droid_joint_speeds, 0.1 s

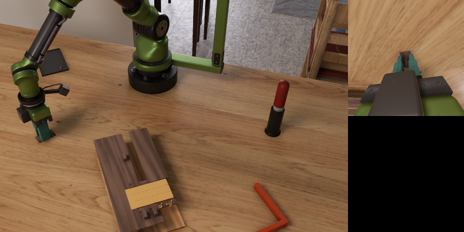R joints 20 36 -13 104 -1 47 -18, 366 -214 16, 0 0 -100, -56 -83 0, 18. Camera 1050 395 856, -70 -21 -68, -29 96 1

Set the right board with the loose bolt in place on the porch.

[0.00, 0.00, 0.00, 0.00, 0.00, 0.00, 0.00, 1.00]
